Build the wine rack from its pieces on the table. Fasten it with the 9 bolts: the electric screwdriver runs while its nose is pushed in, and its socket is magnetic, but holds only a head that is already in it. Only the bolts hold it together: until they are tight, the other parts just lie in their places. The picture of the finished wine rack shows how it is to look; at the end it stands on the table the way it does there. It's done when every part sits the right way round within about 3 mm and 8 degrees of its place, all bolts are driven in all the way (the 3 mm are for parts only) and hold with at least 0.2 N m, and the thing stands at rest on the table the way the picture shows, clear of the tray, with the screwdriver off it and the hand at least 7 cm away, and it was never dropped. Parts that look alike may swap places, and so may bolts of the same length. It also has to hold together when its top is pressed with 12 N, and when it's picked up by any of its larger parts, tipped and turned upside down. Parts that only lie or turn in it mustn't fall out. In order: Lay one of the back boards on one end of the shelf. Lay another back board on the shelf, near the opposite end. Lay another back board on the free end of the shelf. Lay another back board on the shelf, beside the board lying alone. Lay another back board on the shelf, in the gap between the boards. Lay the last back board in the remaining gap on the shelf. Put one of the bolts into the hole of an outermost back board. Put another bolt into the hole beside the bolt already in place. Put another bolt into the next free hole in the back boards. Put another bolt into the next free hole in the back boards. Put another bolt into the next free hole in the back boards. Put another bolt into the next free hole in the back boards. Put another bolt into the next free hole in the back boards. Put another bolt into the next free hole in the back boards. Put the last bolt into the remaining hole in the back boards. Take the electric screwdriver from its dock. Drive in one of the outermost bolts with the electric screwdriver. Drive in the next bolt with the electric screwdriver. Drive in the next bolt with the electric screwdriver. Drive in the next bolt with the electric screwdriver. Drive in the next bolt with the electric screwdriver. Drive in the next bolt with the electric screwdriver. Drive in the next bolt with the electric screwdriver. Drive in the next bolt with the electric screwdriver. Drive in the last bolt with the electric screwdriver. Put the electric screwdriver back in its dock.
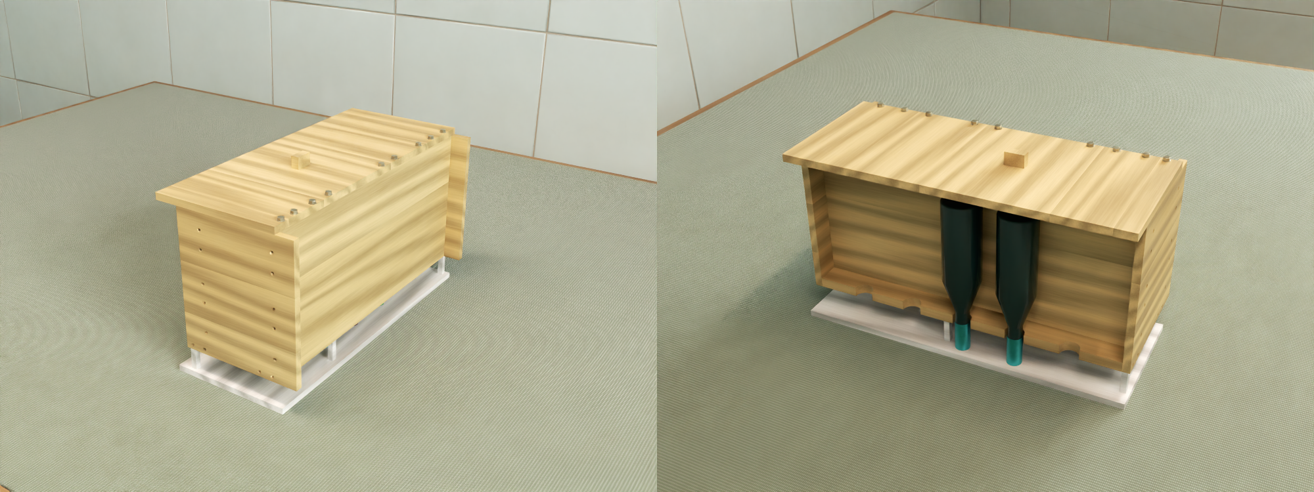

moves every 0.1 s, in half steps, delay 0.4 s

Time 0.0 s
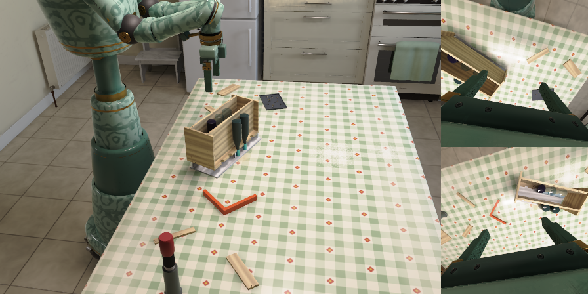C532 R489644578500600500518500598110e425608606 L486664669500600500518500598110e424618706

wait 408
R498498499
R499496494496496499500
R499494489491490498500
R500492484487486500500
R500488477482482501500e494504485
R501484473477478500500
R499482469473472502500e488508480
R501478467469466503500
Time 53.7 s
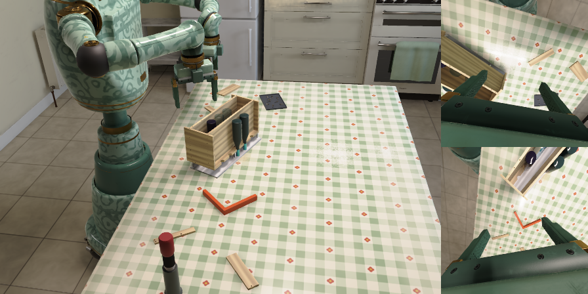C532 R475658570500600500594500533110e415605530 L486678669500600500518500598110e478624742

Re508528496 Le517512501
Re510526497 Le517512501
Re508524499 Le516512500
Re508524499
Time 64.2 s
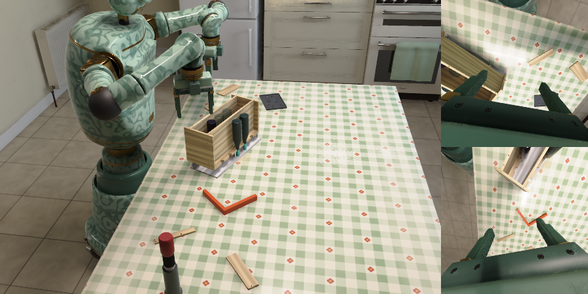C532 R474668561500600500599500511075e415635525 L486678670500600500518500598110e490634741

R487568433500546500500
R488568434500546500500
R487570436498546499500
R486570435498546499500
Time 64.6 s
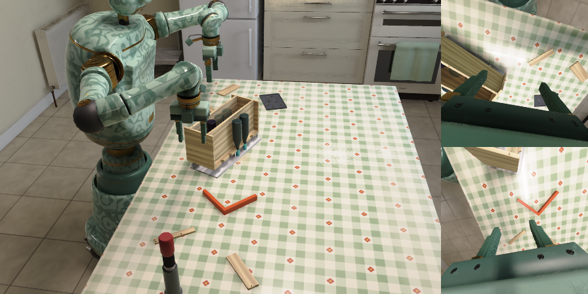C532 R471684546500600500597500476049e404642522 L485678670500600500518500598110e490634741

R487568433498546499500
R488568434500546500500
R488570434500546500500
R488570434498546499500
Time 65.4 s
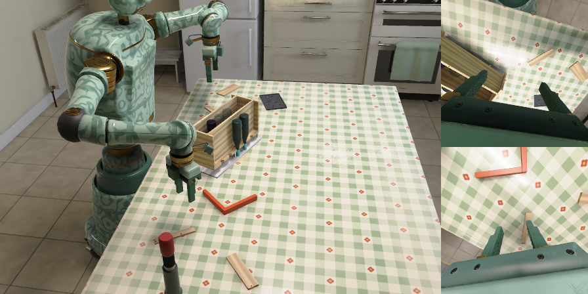C532 R465715517499600501558501419049e394647522 L486678670500600500518500598110e490634741

R497514488500510500500
hold
hold
hold
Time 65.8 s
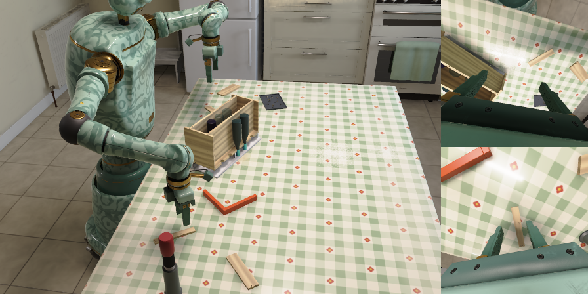C532 R464725508500600500540500408049e396649522 L486678669500600500518500598110e490634741

hold
hold
hold
hold
hold
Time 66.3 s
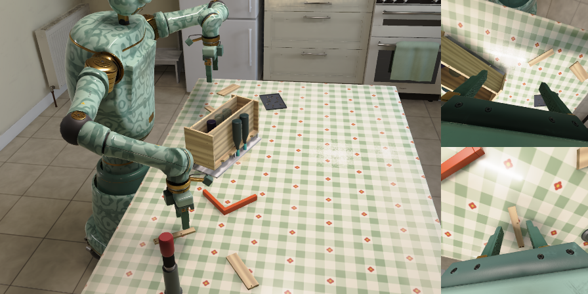C532 R464725508500600500538500408049e396649522 L486678669500600500518500598110e490634741

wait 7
R500500500500500500491
R502514501
R503530502500500500490
R503538502
R502536501
R500532500
R500524500
R499514502
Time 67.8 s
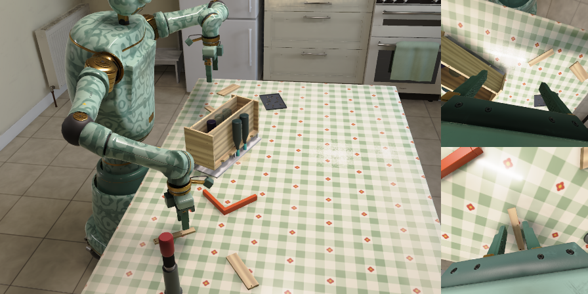C532 R464730508499600500539501408033e398651522 L486678670500600500518500598110e490634741

R499504502
hold
R500498500498500499482
hold
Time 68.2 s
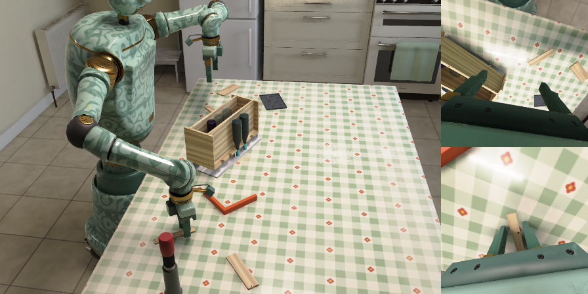C532 R464736508499600500538501408033e399653522 L486678669500600500518500598110e490634741

hold
hold
hold
R498500499500500500496
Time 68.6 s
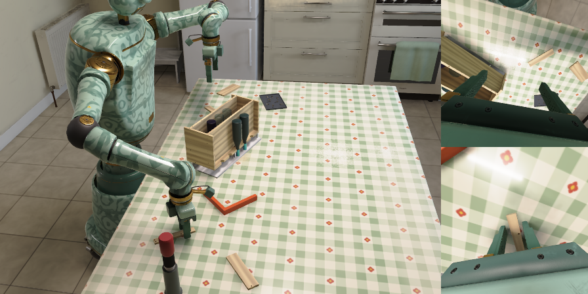C532 R465736508500600500539500408019e399653522 L486678670500600500518500598110e490634741

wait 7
R499484502 L501498498493502499500
R499462502 L505494497484504498489
R502436507503500500500 L507490495471508498500
R505418517 L510486490457512496490
R510412536511500499500 L516484490444514496500
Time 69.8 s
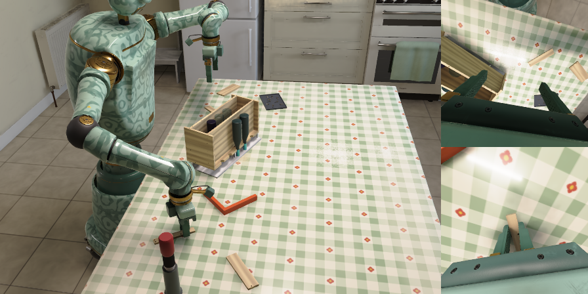C532 R464736508500600500538500408018e399652522 L486678669500600499518501598110e490635742

R517416559527502496500 L519480489437516496490e458602569
R520422575535502495500 L520476488434518493500
R523428580537500496500 L518472487431518493490
R523430583537500496500 L517472488431518493500
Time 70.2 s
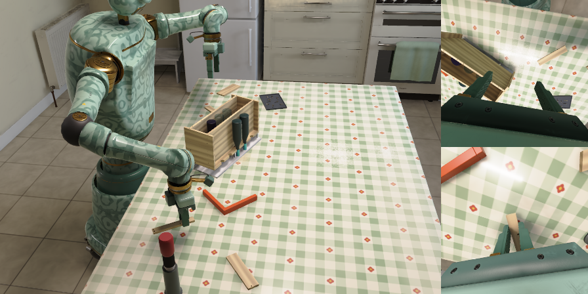C532 R465722511501600502538501408018e395648522 L488676667501596474525525593089e486647753

R522430584535502495500 L516470490431518493490e437596524
R521428583535502495500 L513470490431518493500
R519428585535500495500 L512470489431516493490
R521430586535500495500 L510472490433516495500e451598466
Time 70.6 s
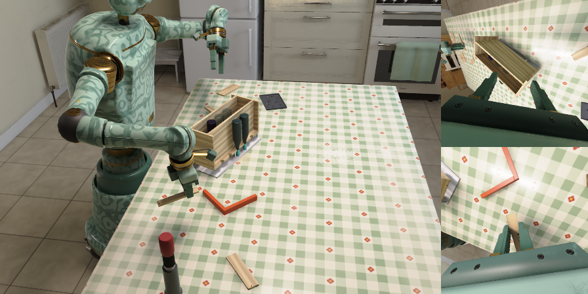C532 R470705526505597525538522410018e396647522 L492670665497572431537565566069e475668764

R522432584533502493500 L509474492435516494500
R524436586535502495500e514494501 L507476482450512496500
R526442590535500495500 L506478464470506499500
R526450595535500495500 L502484453487504500500
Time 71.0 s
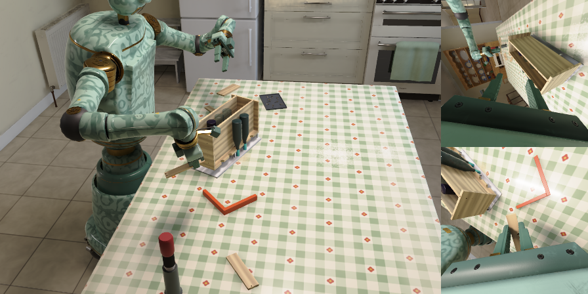C532 R474690544509587548538541417018e398646522 L495664663488531405547586522049e463688762

R527458598535502495500 L497494456
R527464601535502495500 L495498471
R530466601535502495500
R531468602535502495500e533514506
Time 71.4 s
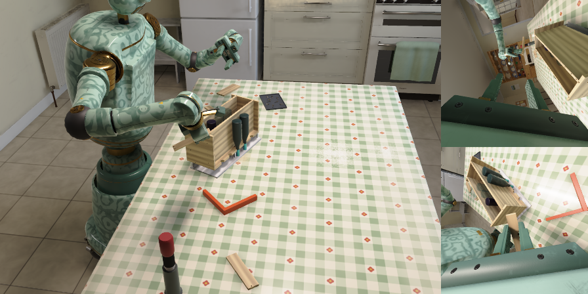C532 R480677563513573567540558430018e402646522 L496659658481501402549587491049e461698751

R528470602535502495500
R527468601535502495500
R527466598535502495500
R529466598535502495500
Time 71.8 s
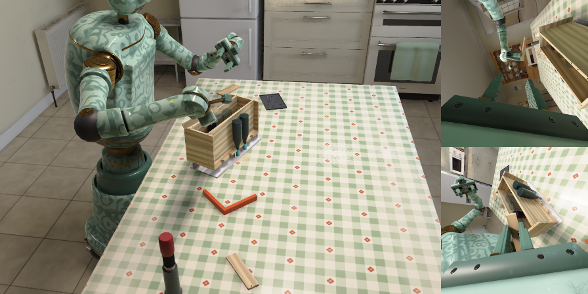C532 R486669584515553583542573446018e409649523 L496659652481500402549587490049e463698749

R529468598535502495500e554532522
R529468598538502494500
R528466596539502493500
R523472593531502497500
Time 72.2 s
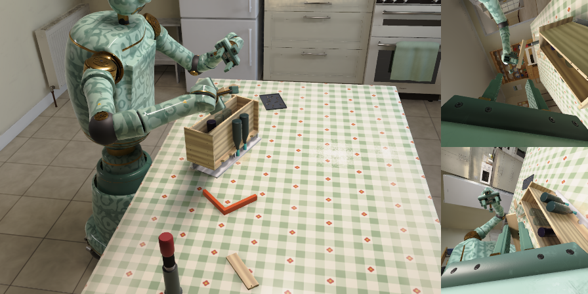C532 R493662605517531594545582465018e418654526 L496659652481500402549587491049e463698749

R521484586517502498500
R517490572
R510496554
R505500532
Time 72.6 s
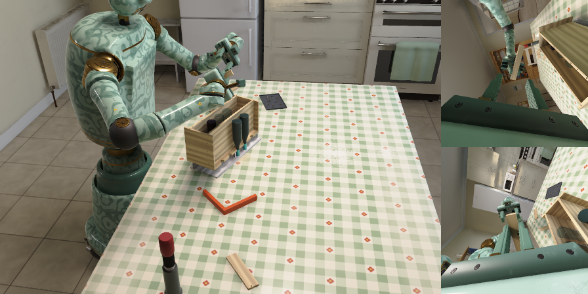C532 R499655626518505598549586487018e431663533 L496659652481500402549587491049e463699749

hold
R500500503
hold
hold
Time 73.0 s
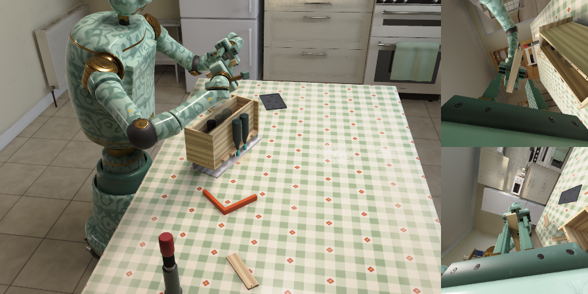C532 R502654640519500598549587490018e438665539 L496659652481500402549587491049e463699749

hold
hold
hold
hold
hold
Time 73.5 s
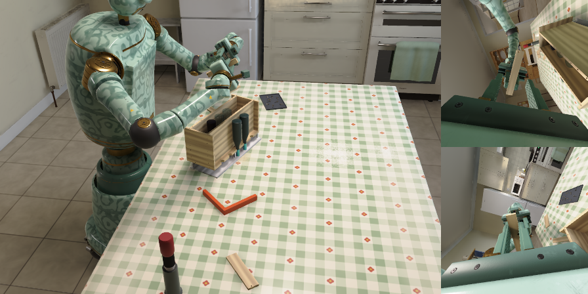C532 R503654640519500598549587490018e439665539 L496659652481500402549587491049e463699749

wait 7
L498498493498500499491
L495500478
L493500464497500500489
L493500461
L493500464
L492500471
L495500481
L497498490
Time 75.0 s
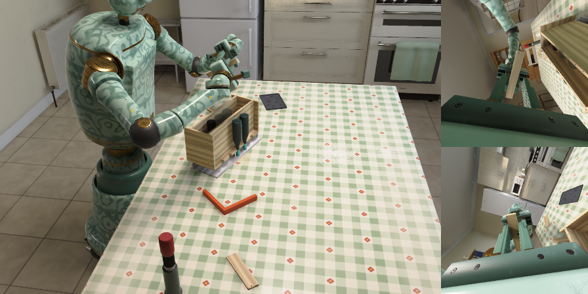C532 R503654640519500598549587490018e439665539 L495659647481498402549586489033e464700744

hold
hold
L499500502500498500483
hold
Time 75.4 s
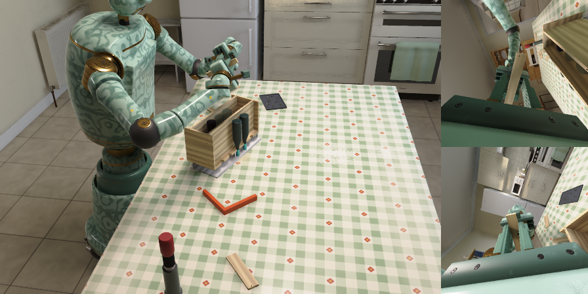C532 R503654640519500598549587490018e439665539 L494659641481499402549586489033e465701741

L498498499500500500500
L498498499500500500496
hold
hold
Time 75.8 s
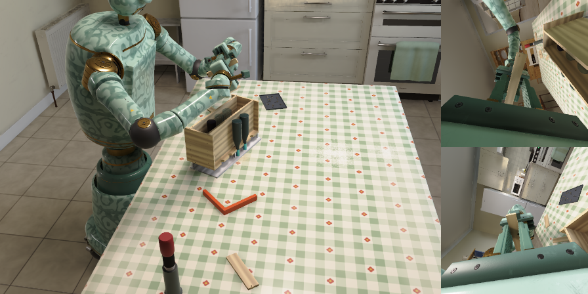C532 R503654640519500598549587490018e439665539 L494659641482499402549587489018e465701741

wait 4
R499498502500500500515
hold
hold
R498500499
